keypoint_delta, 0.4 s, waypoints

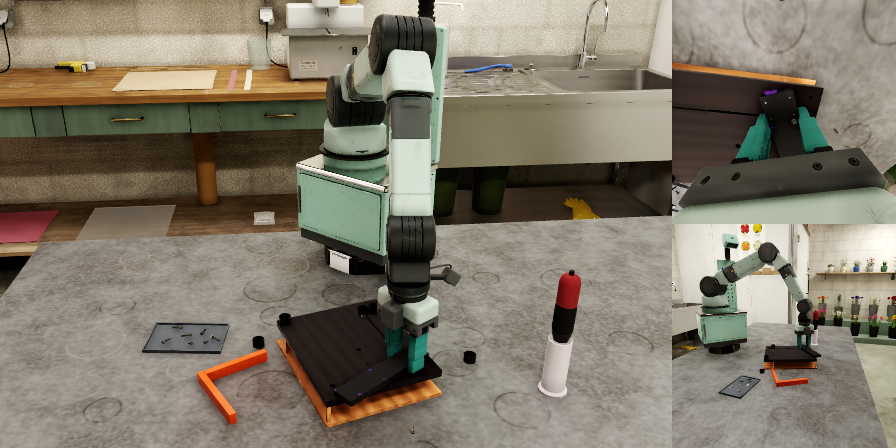R 118 649 915, 1 100 0, 64 0 -77, 40. Camera 712, 0 40 92, 100 0 0

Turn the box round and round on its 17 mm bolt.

R501500500503499494490501509
